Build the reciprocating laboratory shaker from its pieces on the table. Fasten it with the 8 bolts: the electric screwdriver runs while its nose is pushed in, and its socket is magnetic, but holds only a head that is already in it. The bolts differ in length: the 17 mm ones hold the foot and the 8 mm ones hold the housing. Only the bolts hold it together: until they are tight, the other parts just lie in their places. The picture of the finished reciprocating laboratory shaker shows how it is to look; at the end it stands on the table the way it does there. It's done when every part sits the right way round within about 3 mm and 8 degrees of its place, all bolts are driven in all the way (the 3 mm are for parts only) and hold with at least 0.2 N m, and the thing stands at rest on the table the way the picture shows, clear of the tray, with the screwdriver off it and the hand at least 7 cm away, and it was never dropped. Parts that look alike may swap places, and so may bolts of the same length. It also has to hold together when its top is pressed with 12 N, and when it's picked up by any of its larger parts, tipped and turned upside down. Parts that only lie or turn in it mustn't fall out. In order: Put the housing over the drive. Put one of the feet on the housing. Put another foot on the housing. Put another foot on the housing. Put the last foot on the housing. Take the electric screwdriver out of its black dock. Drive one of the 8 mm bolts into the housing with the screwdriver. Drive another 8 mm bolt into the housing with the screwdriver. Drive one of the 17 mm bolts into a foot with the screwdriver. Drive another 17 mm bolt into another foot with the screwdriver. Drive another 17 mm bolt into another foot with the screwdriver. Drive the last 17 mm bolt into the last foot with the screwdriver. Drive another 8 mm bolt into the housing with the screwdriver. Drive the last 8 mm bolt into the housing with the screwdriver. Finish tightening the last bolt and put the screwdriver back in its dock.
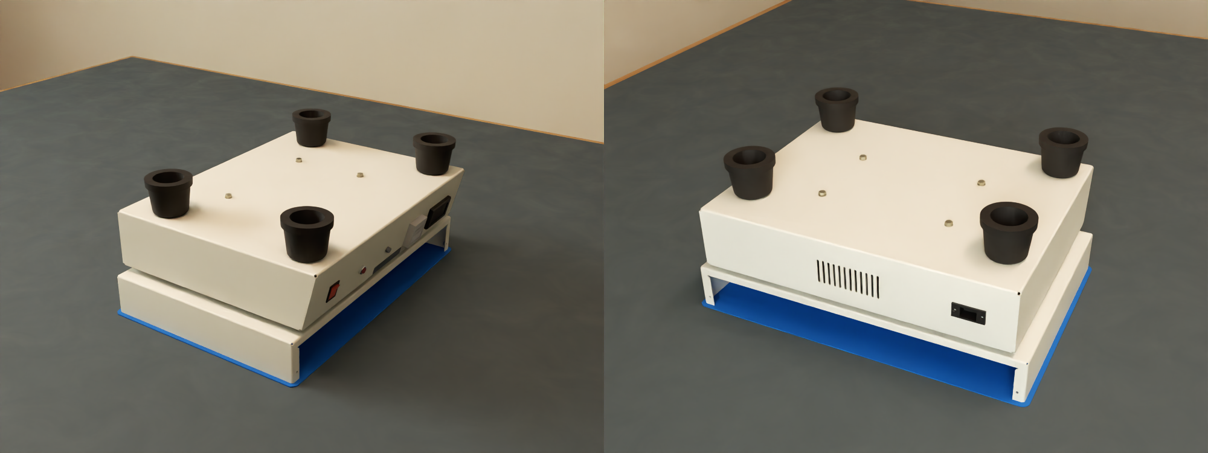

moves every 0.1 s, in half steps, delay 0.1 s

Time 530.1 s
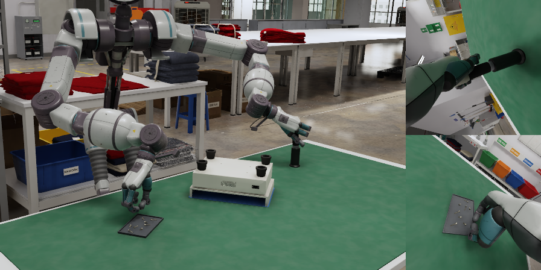C515 R453673633504600497442500419000t524544634i527572636m508554593e362604705 L620641796569540561436493577000t582381598i532434607m507439596e569565886

hold
Li500502496m500501496
hold
hold
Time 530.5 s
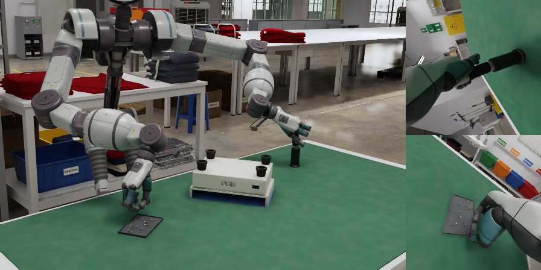C515 R453673633504600497442500419000t524544634i527572636m508554593e362604705 L620641796569540561436493577000t582381598i532435607m507440596e569565886

Li500502496m500501496
hold
hold
Li500502496m500500495
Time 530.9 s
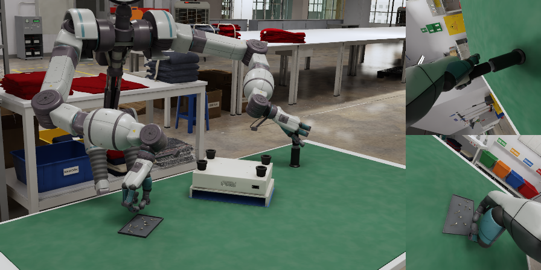C515 R453673633504600497442500419000t524544634i527572636m508554593e362604705 L620641796569540560436493577000t582381598i532436606m507440595e569565886

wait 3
Lm500501496
hold
hold
Li500502496m500500495
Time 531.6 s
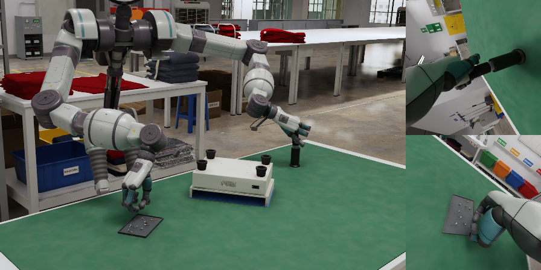C515 R453673633504600497442500419000t524544634i527572636m508554593e362604705 L620641796569540561436493577000t582381598i532436606m507441595e569565886

hold
hold
hold
hold
hold
hold
hold
Li500502496
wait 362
R503504497
R508508494
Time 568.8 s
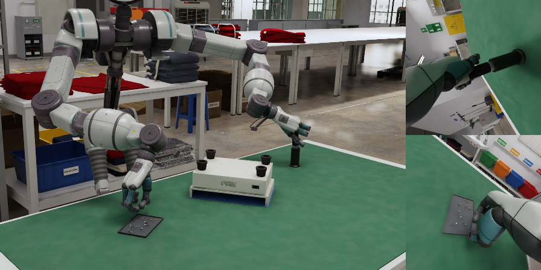C515 R454673632504600497442500419000t524544634i527572636m508554593e363604705 L620641796569540561436493577000t582381598i532437606m507441595e569565886

R514512490500498500500
R517516487
R515516488
R511516491
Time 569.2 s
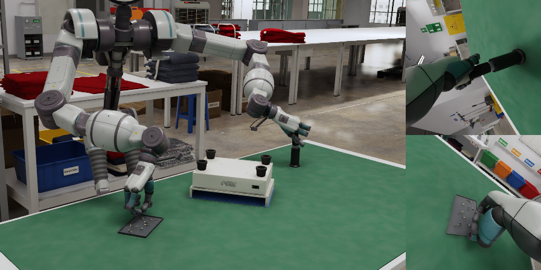C515 R456675630504600497443500418000t524544634i527572636m508554593e367605705 L620641796569540561436493577000t582381598i532437606m507441595e569565886

R506514496e512496502 Lm500500495
R503516499
R500512500
R499516502 Li500502496
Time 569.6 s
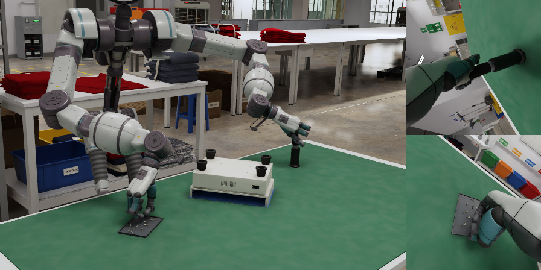C515 R458679630504600497443500418000t524544634i527572636m508554593e369605706 L620641796569540561436493577000t582381598i532437606m507441595e569565886

R498510499
R499506497 Lm500500495
hold
Ri499501500
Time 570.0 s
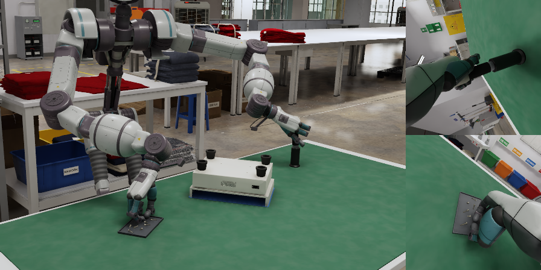C515 R458680629504600497443500418000t524545633i527571635m508554593e370605706 L620641796569540561436493577000t582381598i532437606m507441595e569565886

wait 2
Ri499502501
Rt499499500
hold
R498502499
Rt500502500i500499501
Rt500504501i500496501
hold
Rt500504500i500495500
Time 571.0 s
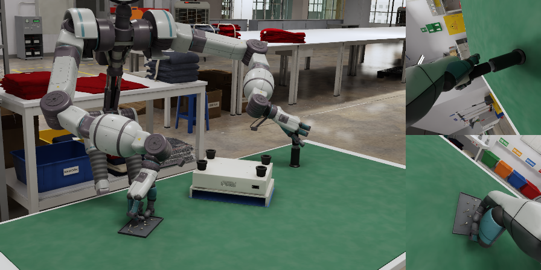C515 R458680629504600497443500418000t524548633i527569635m508554593e370605706 L620641796569540561436493577000t582381598i532437606m507441595e569565886

R498498499t501500500i500499500
Rt501502499i501498499m500500498
R498502499i500498499m500500496
hold
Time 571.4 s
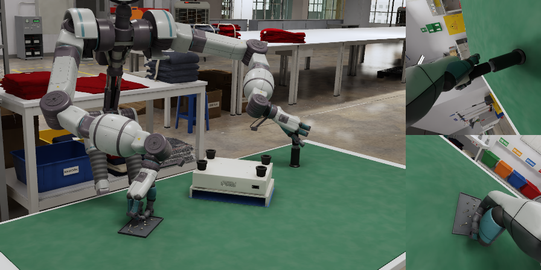C515 R458680629504600497443500418000t524549633i528567635m508554591e370605706 L620641796569540561436493577000t582381598i532437606m507441595e569565886

Rm500500496
R500498500m500500496
R500494500
R500488500
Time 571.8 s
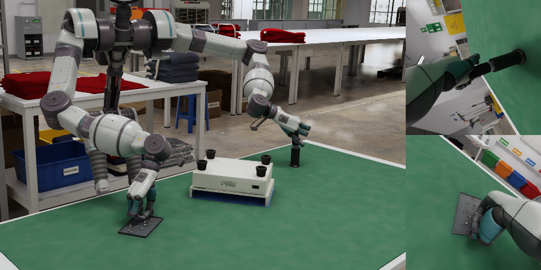C515 R458680629504600497443500418000t525550633i528566635m508554586e370605706 L620641796569540561436493577000t582381598i532437606m507441595e569565886

R497482503
R491476508
R484474511
R478476514m500501499 L494498498
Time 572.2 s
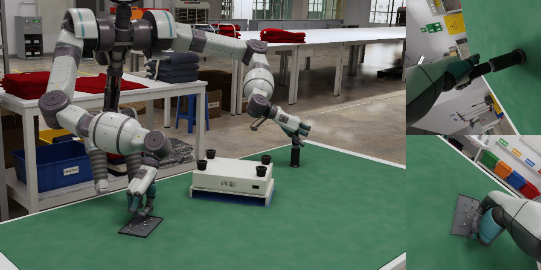C515 R457676630504600496443500418000t525550633i528566635m509554585e366604705 L620641796569540561436493577000t582381598i532437606m507441595e569565886

R478482514
R489490509
hold
hold
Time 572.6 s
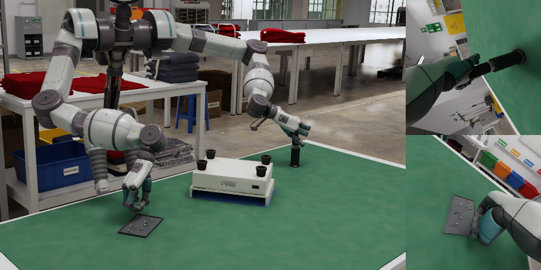C515 R454673632504600496443500418000t525550633i528566635m509555585e362604705 L620641796569540561436493577000t582381598i532437606m507441595e569565886

hold
hold
hold
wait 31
Rt499501500
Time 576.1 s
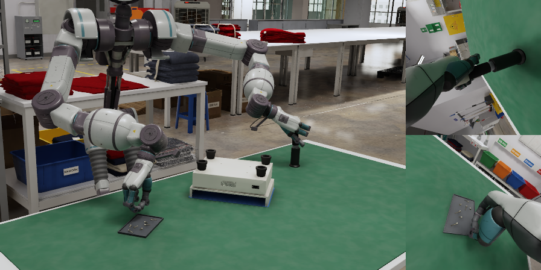C515 R454673632504600497443500418000t525550633i528566635m509555585e363604705 L620641796569540561436493577000t583381598i532437606m507441595e569565886

Ri500498499
hold
Rt500501500
hold
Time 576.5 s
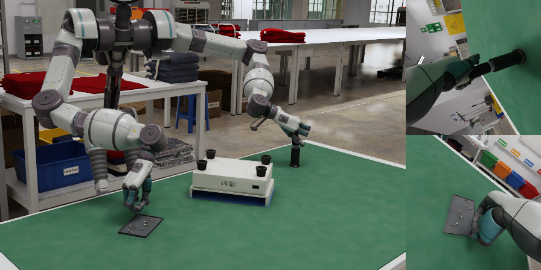C515 R454673632504600497443500418000t524550633i528566635m509555585e363604705 L620641796569540561436493577000t583381598i532437606m507441595e569565886

hold
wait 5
R498498499
R499492502500498500500 L496494499
R501486503497496501500 L497486497
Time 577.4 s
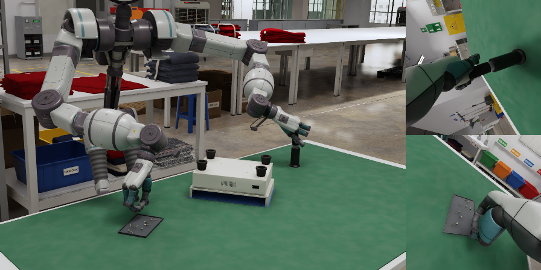C515 R454672633504600497443500418000t524550633i528566635m509555585e362604705 L620641796569540561436493577000t583381598i532437606m507441595e569565886

R502480507494492504500e492488491 L497468497
R502478511490486509500 L496452499i500502496
R507478517487480513500 L502432501497500501500m500500495
R509484522485474514500 L504418501
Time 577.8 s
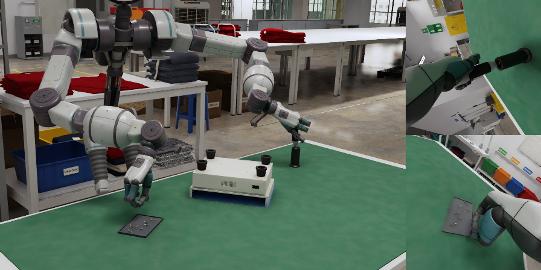C515 R455668635498599489453490412000t524550633i528566635m509555585e360602703 L620630796569540560437494577000t583382598i532438606m507442595e569562888

R511488525480472516500 L501406496499502504500
R508492526480470516500t501501500 L495404490i500502496
R510492527480470516500 L481418475501504504500m500500495
R508492526480472516500e485486495 L467440461502508507500
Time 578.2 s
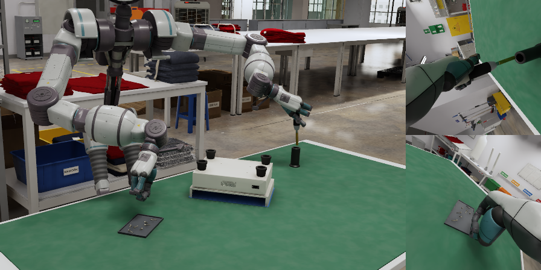C515 R456666639491597476472474408000t524550633i528566635m509555584e357601703 L619615794570541559439492579000t583382598i532438605m507442594e569557892

R511492525480472516500 L452466442505512510500
R509490524482470517500 L443484426507516511500m500500495e511510449
R506494525482470517500 L433498418506518513500
R507492523482470517500 L429496417506518513500
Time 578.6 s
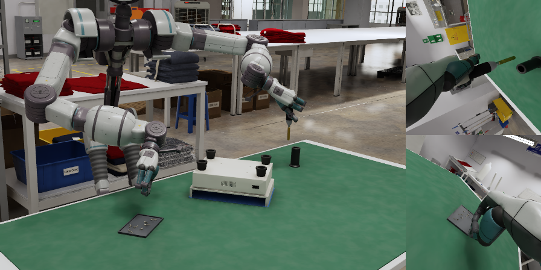C515 R458664643487591460495459409000t524550633i528566635m509555584e354598702 L608610780573544553448485584000t583382598i532438605m507442594e571559883

R507490523480470516500 L428498419506518513500
R504490525480472516500 L430500419504518512500
R506494525480470516500e483484494 L432500420504520512500e505514434
R507492523482470517500 L433498418504520514500
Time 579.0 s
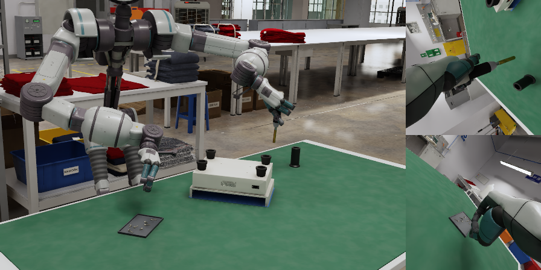C515 R459661648486582444519447417000t524550633i528566635m509555584e350596701 L594611763576547545461477589000t583382598i532438605m507442594e572563870

R504494525482470517500 L435498417504520512500
R504494525480470516500 L435502419504520512500i500502496
R504494525480470516500e483482494 L433500418504522512500e498512432
R506490525480470514500 L431496417502522511500
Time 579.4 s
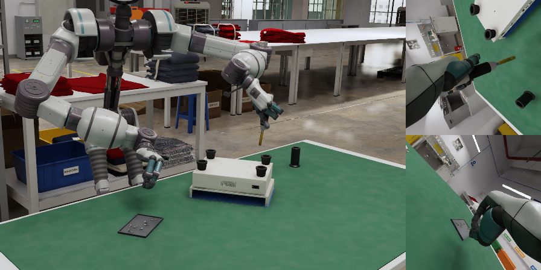C515 R460659652490571431542440432000t524550633i528566635m509555584e347593700 L581611745578552536476471593000t583382598i532438605m507442594e572566855

R504490525482472517500 L429498417502522511500
R504492525482472517500 L431500416502522511500m500500495
R505492523480470516500e481476494 L431498416502524511500e488506430
R503492522480470516500 L433494416501524511500
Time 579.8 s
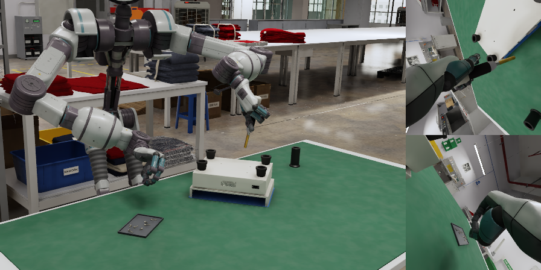C515 R462657657499558419564438455000t524550633i528566635m509555584e343589699 L565611725579557523496467594000t583382598i532438605m507443594e570569840

R501492522480470516500 L430496419501524511500
R502494524482470517500 L430500421501524511500
R502492524482470517500e479472493 L431498422501524509500e482504435
R504492520482470517500 L433494423499524508500
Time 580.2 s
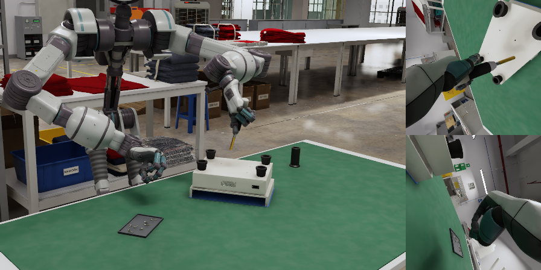C515 R463655661509548413577441475000t524550633i528566635m509555584e339584698 L553611710579560513511466594000t583382598i532438605m507443594e567571826

R504492520482470517500 L434498421499524510500
R503492522482470515500 L432502420499524510500
R501490522480470514500e481468494 L433500418499524508500e473502436
R502490520480468516500 L433498418499524508500
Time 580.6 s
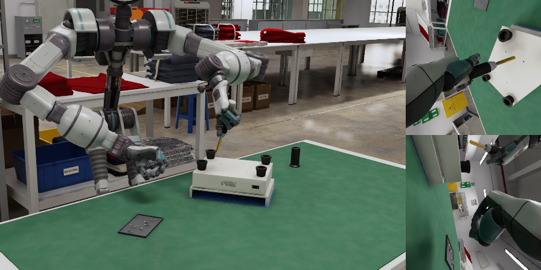C515 R464653666522537410586449500000t524550633i528566635m509555584e335579697 L539612693577564500527467590000t583382598i532438605m507443594e562572813

R502490518480468516500 L433498418497524508500
R502492518482470517500 L434500421497524508500
R502492518482470517500 L434500421497526508500e469502443
R504488518482470517500e469482504 L434498421497526508500
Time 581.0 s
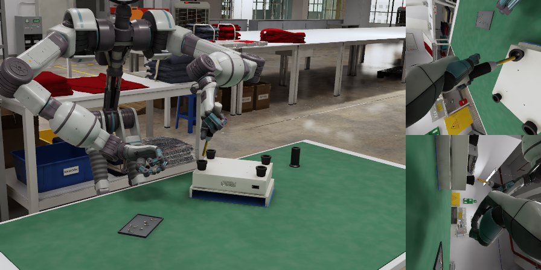C515 R465650670538528412589461525000t524550633i528566635m509555584e332572696 L526612675573567487543469585000t583382598i532438605m507443594e555573800

R502490518484474516500 L434500421496526507500
R502490513485478512500 L434500421496524507500
R503492510489482509500 L435500419496524507500
R503498505494488506500 L437502417496524507500
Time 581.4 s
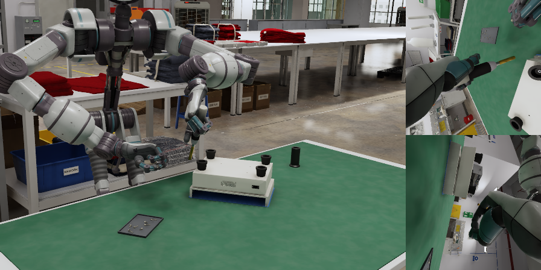C515 R466649673550522416586474544000t524550633i528566635m509555584e328570696 L510612656566570472560473576000t583382598i532439605m507443594e547573788

L439502418494524506500e458500448
R500498500499498502500 L436500419494524506500
L435500423494526506500
L435500425494524506500
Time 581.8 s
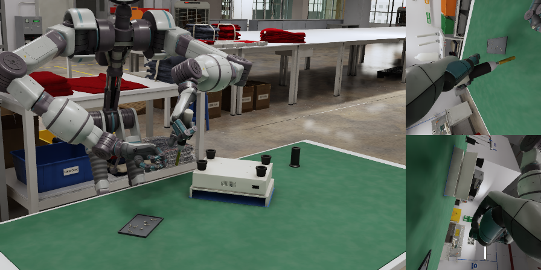C515 R466648674551522417586475546000t524550633i528566635m509555584e327569696 L497613639558570459572478566000t583382598i532439605m507443594e537573777

L441500431494522506500
L448500440494518506500
L464500456494514504500
L477500473497510503500
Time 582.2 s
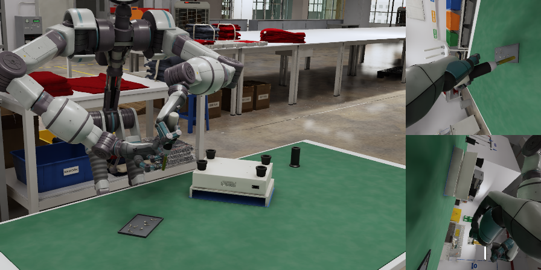C515 R466649673551522417586475546000t524550633i528566635m509555584e327569696 L488613628552570451579482558000t583382598i532439605m507443594e528574769

L491498489
hold
hold
hold
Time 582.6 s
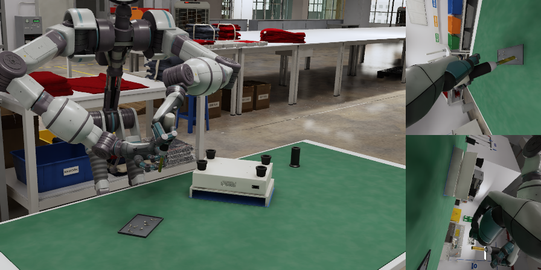C515 R466648674551522417585475546000t524550633i528566635m509555584e327569696 L487613626551570450580483557000t583382598i532439605m507443594e527574768

hold
L500498500
hold
hold
L499498502502500501500
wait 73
R501498496 L499498502502498501500e501492498
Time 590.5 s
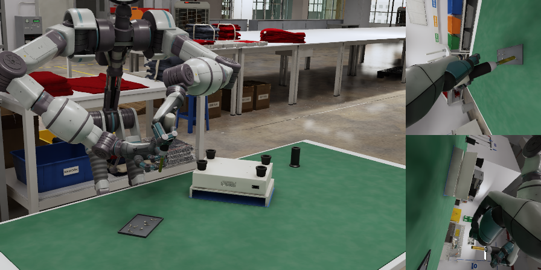C515 R466648674551522417585475546000t524550633i528566635m509555584e327569696 L487613626551570450580482557000t583382598i532439605m507443594e527574768

R502498488 L499498502502494501500
R502498475 L501494504503488497500
R501500465 L504496508504480495500
R502500450e508492496 L505494510505476491500
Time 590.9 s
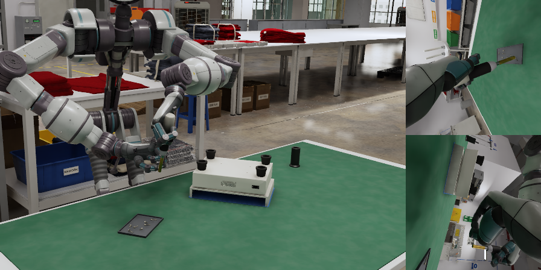C515 R467648669551522417585475546000t524550633i528566635m509555584e327568696 L487612627556569455575480563000t583382598i532439605m507443594e526573767

R504500438 L504496512505474491500
R507500430 L501494509503476492500
R507504430e519496494 L500496506502482494500
R509504437 L501496503503490497500
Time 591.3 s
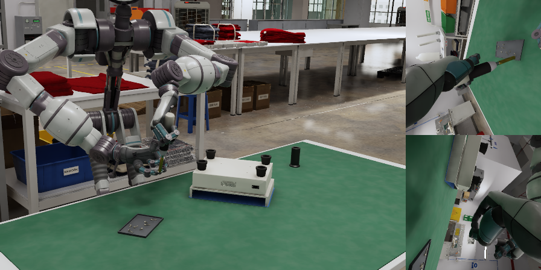C515 R468649656551522417585475546000t524550633i528566635m509555584e330567695 L489612629566567466563475573000t583382598i532439605m507443594e523571764

R508500446
R506502458
R503502472
R501500484e510496497
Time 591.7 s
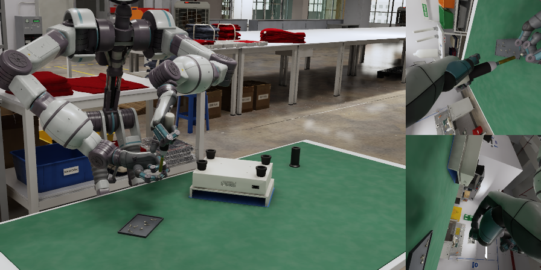C515 R470649646551522417585475546000t524550633i528566635m509555584e333567694 L489612629567567468562474574000t583382598i532439605m507443594e522571764

R500500494
hold
hold
hold
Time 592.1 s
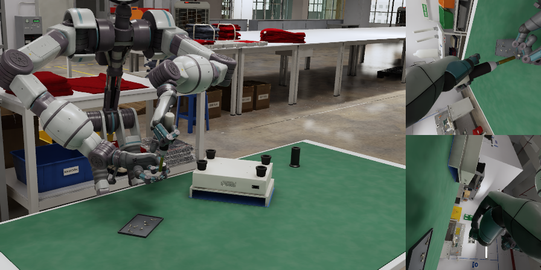C515 R470649645551522417585475546000t524550633i528566635m509555584e334567694 L489612629567566468562474574000t583382598i532439605m507443594e522571764

hold
hold
hold
hold
hold
hold
hold
hold
hold
hold
Rt500501500
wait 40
L499500502500498500500
L501506504502492501500
L500512506504484499500
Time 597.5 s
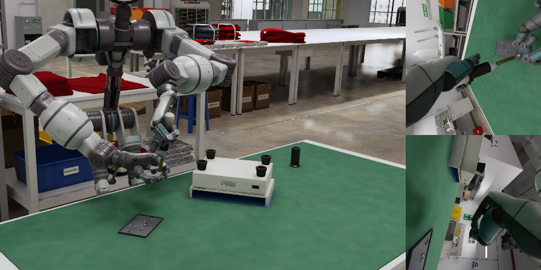C515 R470649645551522417585475546000t524550633i528566635m509555584e334567694 L489612629568566468561473575000t583382598i532439605m507443594e522571763

L500514506507480498500
L500512506505482497500i500502496
L501510504503488499500
L501508504502496501500
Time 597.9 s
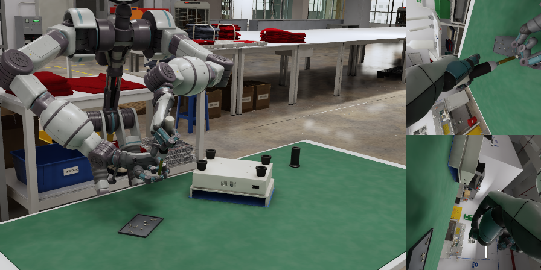C515 R470649645551522417585475546000t524550633i528566635m509555584e334567694 L490615631572566479551470581000t583382598i532439605m507443594e518572761

L501506503
L501506503
R500498500 L499504504498500499500
L496500507497498497500
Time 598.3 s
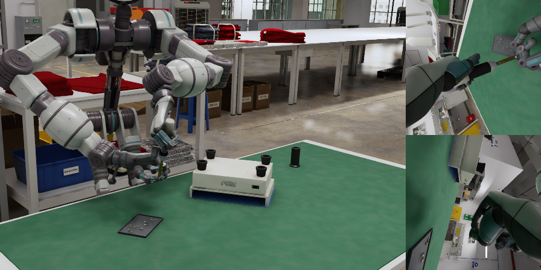C515 R470649646551522417585475546000t524550633i528566635m509555584e334567694 L490617631572566480550470581000t583382598i532439605m507443594e518572761

L494494513496492494500
L492492516494490494500
L489492513489502494500m500500495
L486492510486518497500e534504524
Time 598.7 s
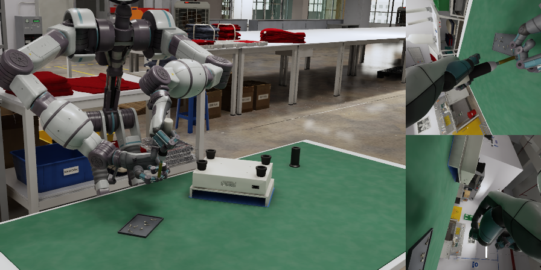C515 R470649645551522417585475546000t524550633i528566635m509555584e334567694 L488616634576561479546472584000t583382598i532439605m507443594e519573762

L484490509484528497500
L485488512482524496500
L487490521484506492500
L490492524486490491500
